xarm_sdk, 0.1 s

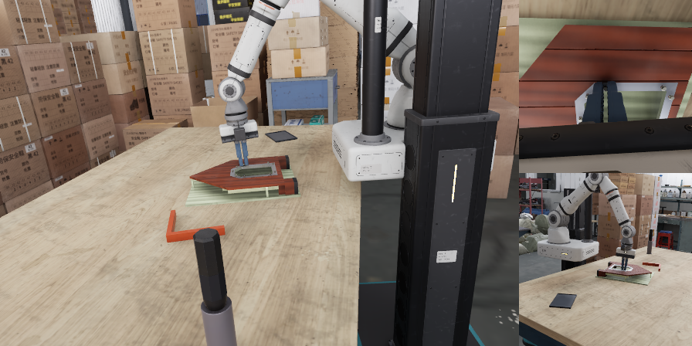R 113 496 59, 0 -6 -100, 17 -98 5, 5. Base. Camera -1004 390 427, 94 5 -34, 2 -100 -8
arm.set_servo_cartesian([113.5, 496.4, 58.5, 176.8, 0.3, 10.0])
arm.set_gripper_position(39)
base.move(0.0, 0.0, 0.0)

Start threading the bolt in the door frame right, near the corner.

arm.set_servo_cartesian([113.6, 495.2, 56.3, 176.2, 0.5, -17.0])
arm.set_gripper_position(0)
base.move(-0.1, 0.0, 0.0)
